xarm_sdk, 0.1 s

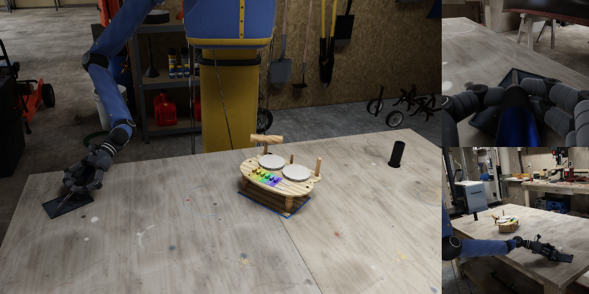R 762 -531 40, 84 -41 -35, -44 -90 0, 13, tips 0 -20 158, 15 15 159, -15 14 159. Base. Camera 1749 16 793, -87 -3 -50, -4 100 0
arm.set_servo_cartesian([762.4, -531.0, 40.4, 179.8, -69.3, -25.8])
arm.set_gripper_position(71)
arm.move_thumb(0.0, -20.5, 158.2)
arm.move_index(15.2, 15.2, 158.8)
arm.move_middle(-15.2, 14.3, 159.3)
base.move(0.0, 0.0, 0.0)

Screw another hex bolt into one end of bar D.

arm.set_servo_cartesian([763.1, -530.9, 38.6, 179.8, -69.2, -25.8])
arm.set_gripper_position(2)
arm.move_thumb(0.0, -4.6, 149.3)
arm.move_index(15.2, -0.7, 149.3)
arm.move_middle(-15.2, 4.3, 155.0)
